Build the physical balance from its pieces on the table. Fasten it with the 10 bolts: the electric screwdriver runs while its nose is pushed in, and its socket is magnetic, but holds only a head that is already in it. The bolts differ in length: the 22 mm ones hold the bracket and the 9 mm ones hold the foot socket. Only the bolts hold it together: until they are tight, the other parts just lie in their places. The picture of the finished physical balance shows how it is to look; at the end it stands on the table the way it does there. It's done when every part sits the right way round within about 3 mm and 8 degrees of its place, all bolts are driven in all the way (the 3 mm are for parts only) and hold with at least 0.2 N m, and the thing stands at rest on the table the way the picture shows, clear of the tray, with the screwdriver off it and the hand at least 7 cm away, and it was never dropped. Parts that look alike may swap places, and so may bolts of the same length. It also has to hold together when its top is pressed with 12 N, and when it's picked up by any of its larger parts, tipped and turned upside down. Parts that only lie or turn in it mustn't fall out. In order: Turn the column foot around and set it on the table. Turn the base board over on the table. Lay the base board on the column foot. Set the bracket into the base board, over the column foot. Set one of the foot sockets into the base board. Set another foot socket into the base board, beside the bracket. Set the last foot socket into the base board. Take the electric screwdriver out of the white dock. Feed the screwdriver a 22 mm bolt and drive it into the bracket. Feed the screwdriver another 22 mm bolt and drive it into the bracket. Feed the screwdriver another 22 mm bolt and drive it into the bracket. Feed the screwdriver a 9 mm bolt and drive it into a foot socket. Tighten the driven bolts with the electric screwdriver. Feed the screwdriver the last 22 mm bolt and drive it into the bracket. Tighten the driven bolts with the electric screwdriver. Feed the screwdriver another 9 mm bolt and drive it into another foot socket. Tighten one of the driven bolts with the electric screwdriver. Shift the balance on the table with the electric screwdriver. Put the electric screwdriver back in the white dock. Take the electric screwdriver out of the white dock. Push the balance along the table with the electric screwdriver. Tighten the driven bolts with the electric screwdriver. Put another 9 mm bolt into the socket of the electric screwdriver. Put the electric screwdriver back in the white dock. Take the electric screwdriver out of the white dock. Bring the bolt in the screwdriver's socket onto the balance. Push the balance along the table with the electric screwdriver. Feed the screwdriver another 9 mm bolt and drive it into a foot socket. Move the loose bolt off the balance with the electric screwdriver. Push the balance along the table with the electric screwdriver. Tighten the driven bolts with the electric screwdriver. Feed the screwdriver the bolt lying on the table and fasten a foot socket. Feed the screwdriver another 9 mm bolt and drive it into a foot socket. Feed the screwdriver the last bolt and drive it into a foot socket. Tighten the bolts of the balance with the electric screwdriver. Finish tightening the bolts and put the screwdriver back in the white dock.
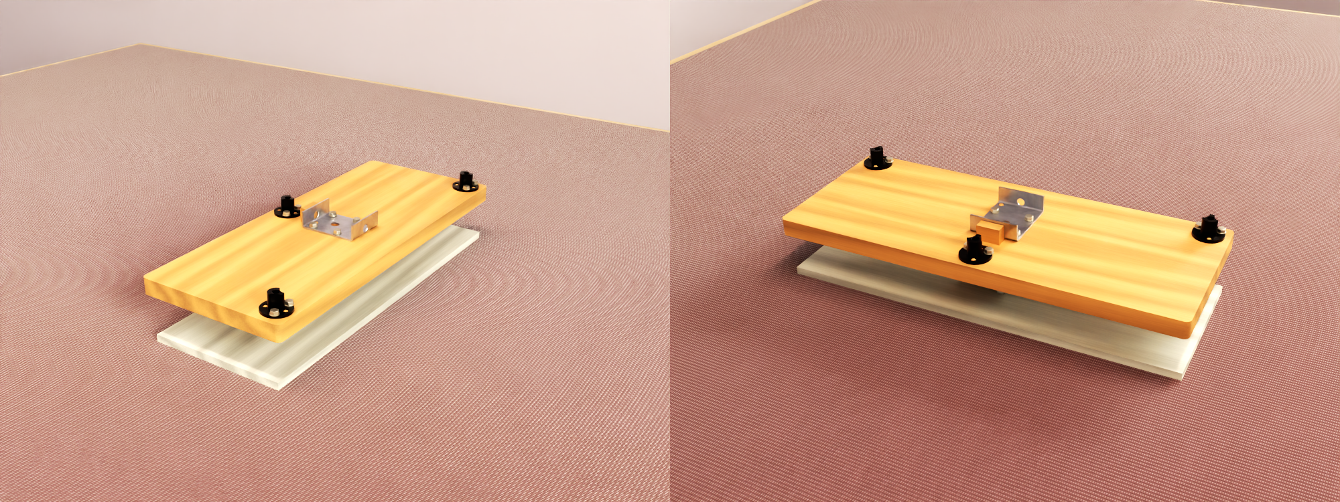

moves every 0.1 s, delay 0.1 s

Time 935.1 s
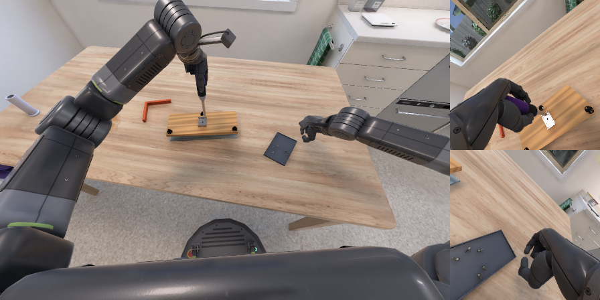C558 R586626346499600500506500600001t517536606i518559608m507544574r490540566l479539560e636559264 L485581368498600497498496400021t515473624i523439625m506435624r490457556l478459551e424564305 E497553

L499499499
hold
hold
hold
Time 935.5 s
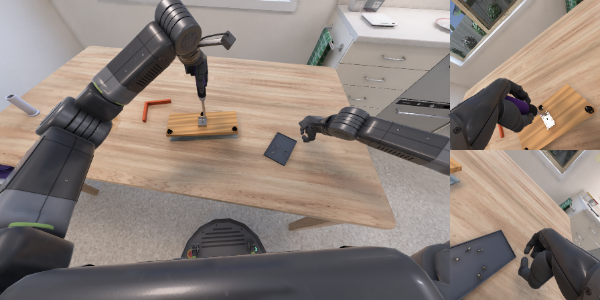C558 R586626346499600500506500600001t517536606i518559608m507544574r490540566l479539560e636559264 L485582368498600496498496400021t515473624i523439625m506435624r490457556l478459551e424564305 E497553

hold
hold
hold
hold
